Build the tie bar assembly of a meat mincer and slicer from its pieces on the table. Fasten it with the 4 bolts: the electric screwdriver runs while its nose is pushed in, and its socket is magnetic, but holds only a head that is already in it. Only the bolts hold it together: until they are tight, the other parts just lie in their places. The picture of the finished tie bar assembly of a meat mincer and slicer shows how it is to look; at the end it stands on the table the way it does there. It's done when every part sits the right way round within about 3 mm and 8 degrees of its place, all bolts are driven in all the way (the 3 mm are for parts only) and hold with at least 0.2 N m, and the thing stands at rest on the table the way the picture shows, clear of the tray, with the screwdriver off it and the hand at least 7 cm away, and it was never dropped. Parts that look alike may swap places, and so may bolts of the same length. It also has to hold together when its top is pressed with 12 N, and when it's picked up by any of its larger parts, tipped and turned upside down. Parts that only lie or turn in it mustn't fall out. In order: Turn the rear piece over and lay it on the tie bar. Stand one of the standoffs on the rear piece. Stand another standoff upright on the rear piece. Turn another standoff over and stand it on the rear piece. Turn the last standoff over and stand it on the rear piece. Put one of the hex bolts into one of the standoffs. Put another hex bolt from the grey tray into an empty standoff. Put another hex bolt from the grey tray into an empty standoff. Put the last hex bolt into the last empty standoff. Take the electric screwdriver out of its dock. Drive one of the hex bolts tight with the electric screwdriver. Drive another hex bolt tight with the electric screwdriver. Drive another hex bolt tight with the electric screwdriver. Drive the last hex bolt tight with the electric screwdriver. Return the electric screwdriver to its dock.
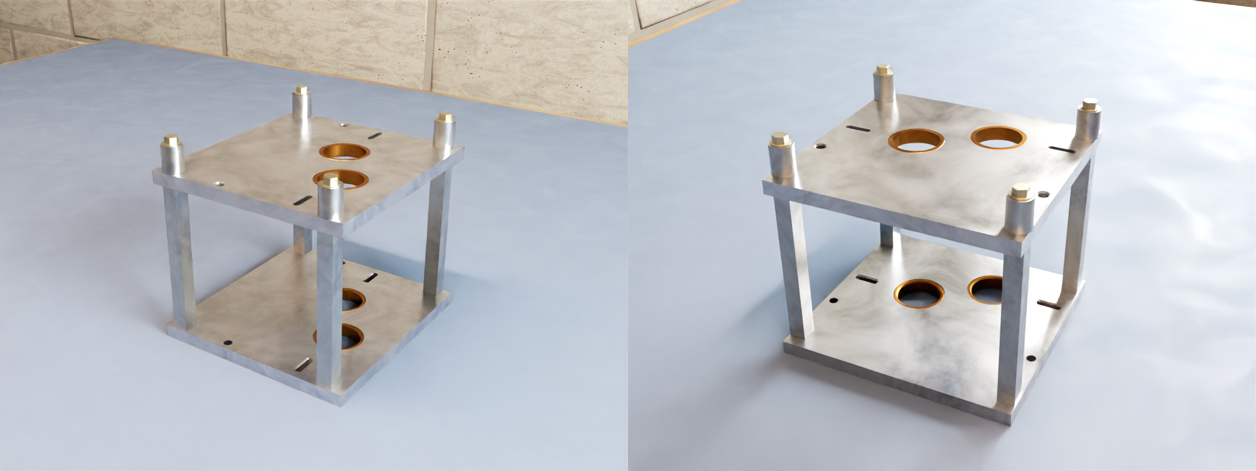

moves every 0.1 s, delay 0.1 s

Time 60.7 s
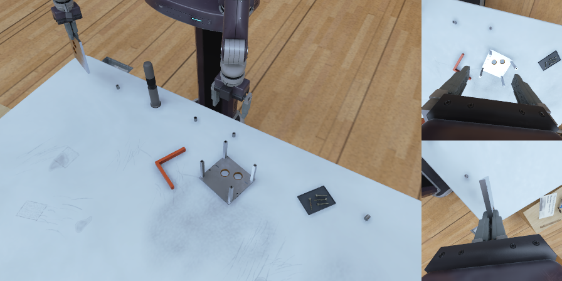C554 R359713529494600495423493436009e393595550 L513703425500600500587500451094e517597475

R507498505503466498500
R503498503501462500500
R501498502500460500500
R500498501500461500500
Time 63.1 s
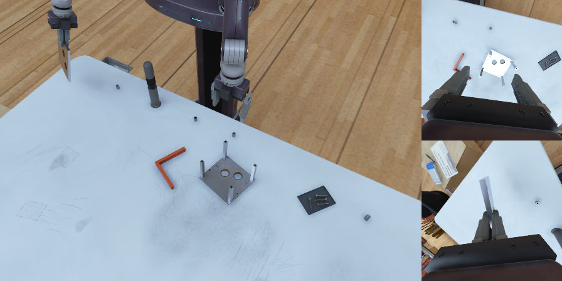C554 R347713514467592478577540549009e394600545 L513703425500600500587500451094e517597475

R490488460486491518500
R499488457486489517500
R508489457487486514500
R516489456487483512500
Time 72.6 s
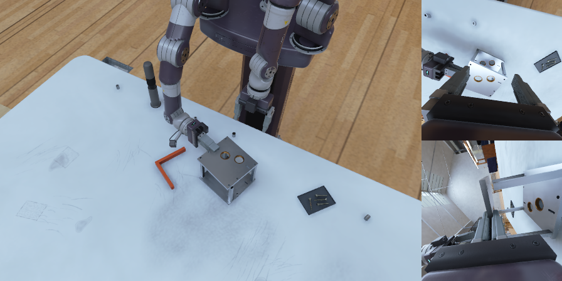C554 R503744412570501429500600501009e467676465 L531720424493599488587500451094e551598449

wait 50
R501498500498499499500
R501499500498498499500
R501500501499498499500
R501501502499498498500
R501500501499498498500
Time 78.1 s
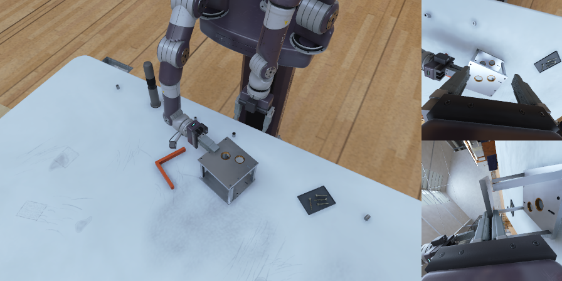C554 R503745412572501431500600501009e467677465 L531720424493599488587500451094e551598449

R501500501
R501501501
R501501501498499499500
R500500501
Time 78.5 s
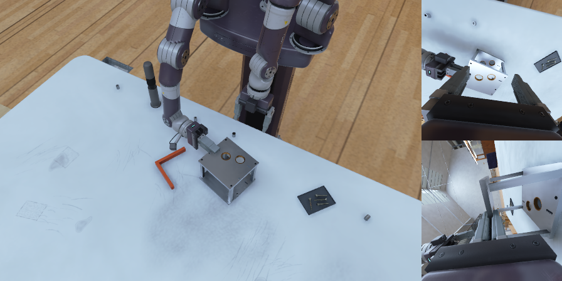C554 R504746412573500432501600501009e467679466 L531720424493599488587500451094e551598449

R499500501
hold
R501498501
hold
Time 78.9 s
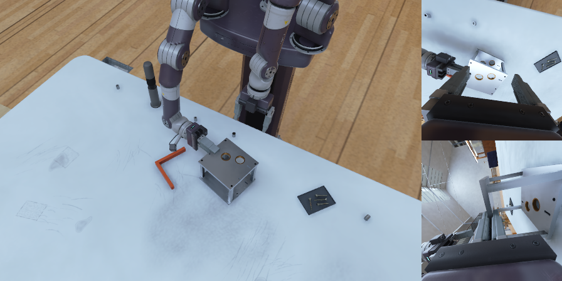C554 R504747412574500433500600500009e467681466 L531720424493599488587500451094e551598449

hold
hold
hold
hold
hold
R500498501
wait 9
R501498502
R501498502499501499500
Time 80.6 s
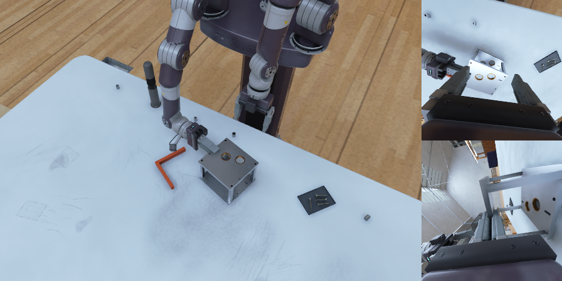C554 R504747412574500433501600500009e467680466 L531720424493599488587500451094e551598449

hold
hold
hold
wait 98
R500499501501500500521
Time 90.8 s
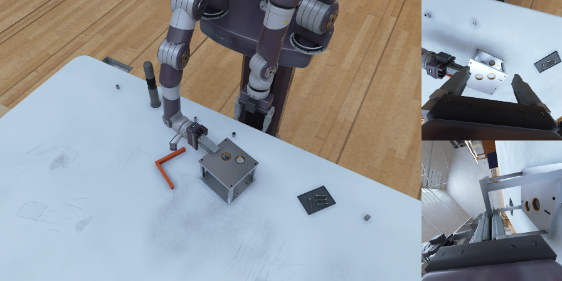C554 R504747412573500432501600500009e467680466 L531720424493599488587500451094e551598449

hold
hold
hold
R499499502
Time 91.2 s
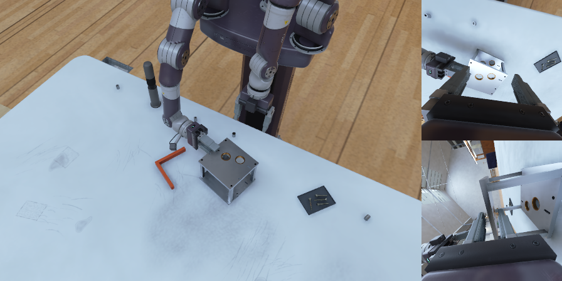C554 R504747412573500432500600501030e467680466 L531720424493599488587500451094e551598449

R497499504
R493499507
R489498511
R487493512
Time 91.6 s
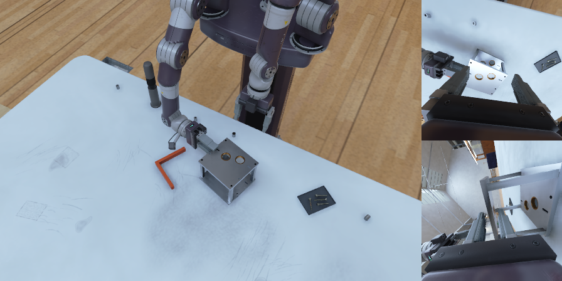C554 R502747413573500432501600501030e466680467 L531720424493599488587500451094e551598449

R488485512
R487478507501502499500
R485474499504506497500
R480473489508510495500
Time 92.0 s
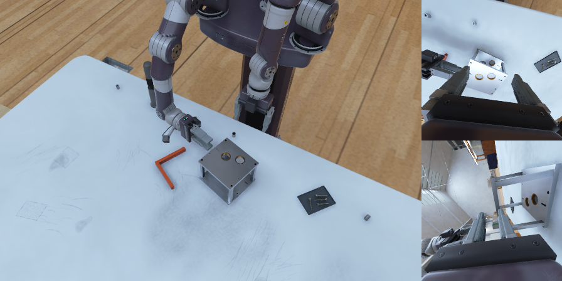C554 R495740417571501430502600503030e459670469 L531720424493599488587500451094e551598449

R473476481512516492500
R465480476515521489500
R459485475516525486500
R454489477517528483500
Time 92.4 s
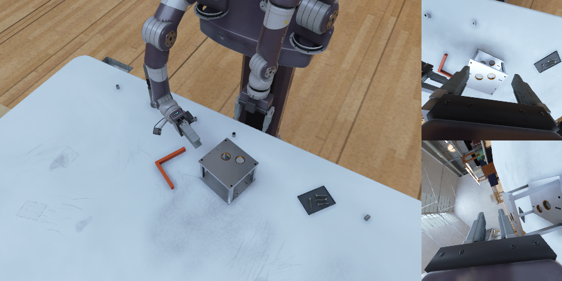C554 R484732410555506417514597517030e457660468 L531720424493599488587500451094e551598449

R451491481516529481500
R450492487514530479500
R451492493513530478500
R454493499511530477500
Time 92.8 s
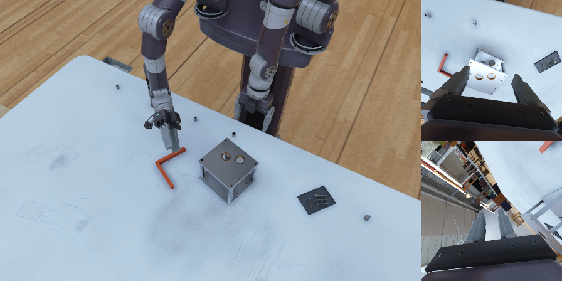C554 R461728402516519403554580525030e457647467 L531720424493599488587500451094e551598449

R456493503509530476500
R458494507507530475500
R460495509505530475500
R463496512504530474500
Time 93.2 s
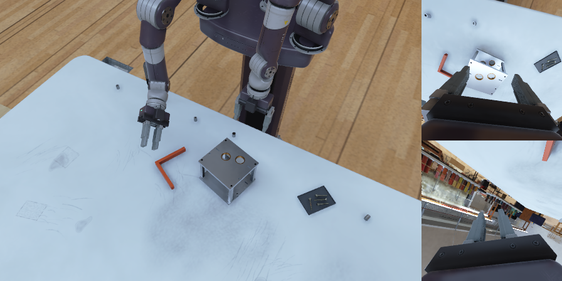C554 R442725403484532407585552503030e458638468 L531720424493599488587500451094e551598449

R467497516503530474500
R472499520503529475500
R479501523504527475500
R488501526508524476500
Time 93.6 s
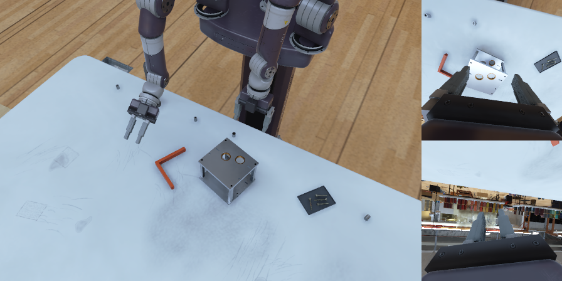C554 R429725411461547421592518466030e459629469 L531720424493599488587500451094e551598449

R499501531515519477500
R511501536521513478500
R521501541526507479500
R528498545529503480500
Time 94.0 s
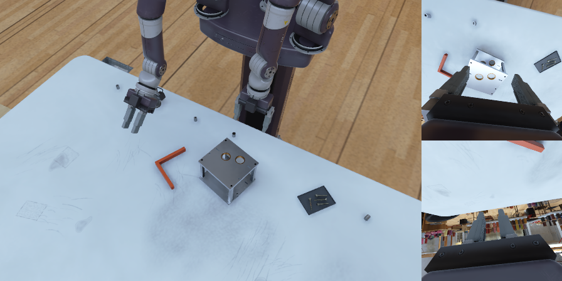C554 R430726425464575445584500446030e462613474 L531720424493599488587500451094e551598449

R531493546529500481500
R529489545527500482500
R526486544524501484500
R520485542520502486500
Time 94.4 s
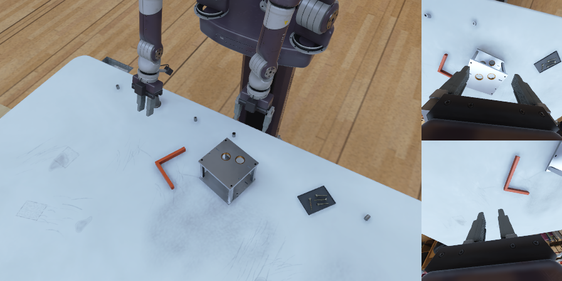C554 R442722444487597480583500444030e466601479 L531720424493599488587500451094e551598449

R510486539515504489500
R498490538511508492500
R486497537506511495500
R476505536503513498500
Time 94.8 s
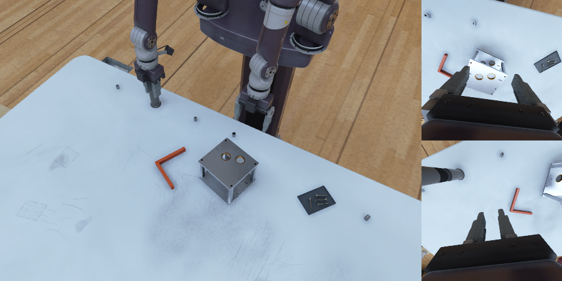C554 R445717458499600498579499438030e464597484 L531720424493599488587500451094e551598449

R470511538502515500500
R468514537501516500500
R468515535500516500500
R468515535500516501500
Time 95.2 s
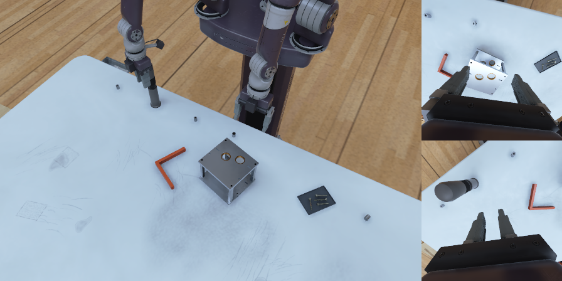C554 R433721474502600500563499423030e454600491 L531720424493599488587500451094e551598449

R469515537501515501500
R469516537501515501500
R470516535501514501500
R470517535501514501500
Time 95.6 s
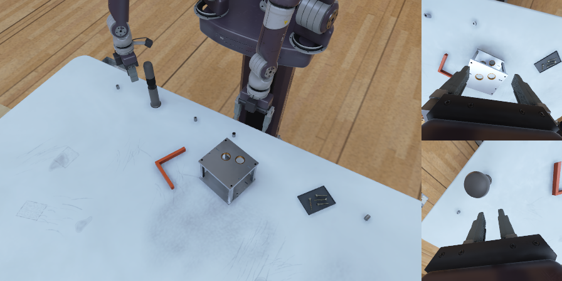C554 R420728488502600500544499410030e442606500 L531720424493599488587500451094e551598449

R470518535501514501500
R470518535501513501500
R470519535501512501500
R470520534500511501500
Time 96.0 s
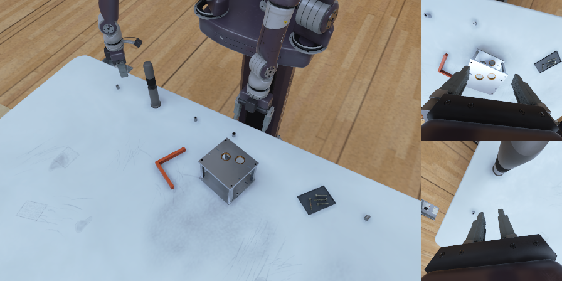C554 R405737505502600500522499402030e431617513 L531720424493599488587500451094e551598449

R469522533500510502500
R473523530501509502500
R478523525501508501500
R484520519501505501500
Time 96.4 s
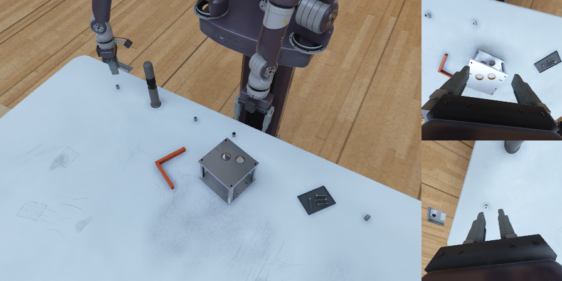C554 R393747517502600499507499400030e424629522 L531720424493599488587500451094e551598449

R491515513501503501500
R496509507
R499503503
R500500501500500501500
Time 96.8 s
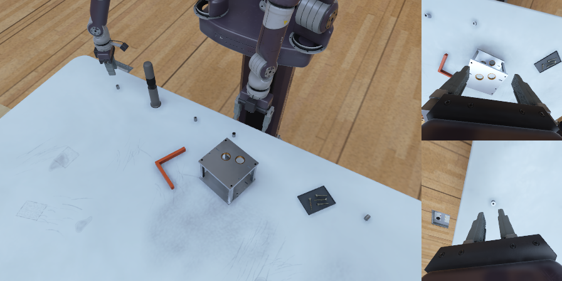C554 R389753522502600500503500400030e422634524 L531720424493599488587500451094e551598449

hold
hold
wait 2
R501500500 L501501500
R502507500 L501507500
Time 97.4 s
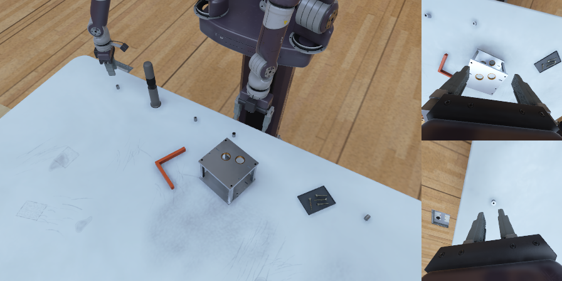C554 R389753522501600500503500400030e422635524 L531720424493599488587500451094e551598449

R501515500 L502516501
R501521500e500522500 L502521501e501523502
R501521501 L501521500
R502517501 L501517500
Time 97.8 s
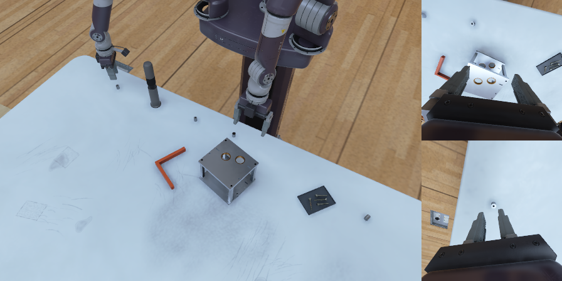C554 R389762522502600500503500400030e422643524 L531729424493599488587500451094e551606448

R501508500 L501509500
hold
hold
hold
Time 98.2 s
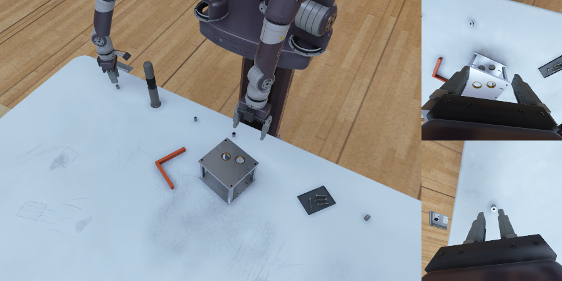C554 R389764522501600500503500400030e421645524 L531732424493599488587500451094e551609448

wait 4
R501498501 L502498500
hold
L501499501
L501500501
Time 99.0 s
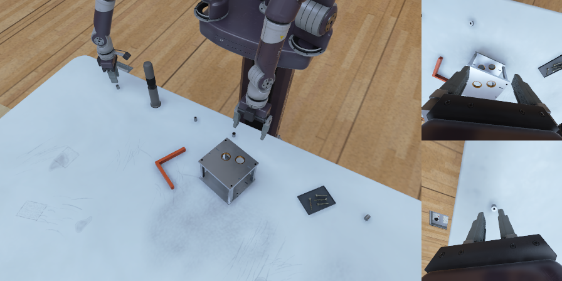C554 R389764522501600500503500400030e421645524 L531731424493599488587500451094e551608448

R501499500e504503500 Le503502504
L502500500
R502499500 L502500501
hold
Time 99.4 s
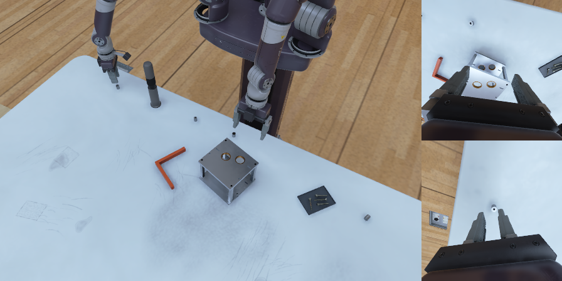C554 R389764522501600500503500400030e422646524 L531731424493599488587500450094e552609449

hold
hold
hold
hold
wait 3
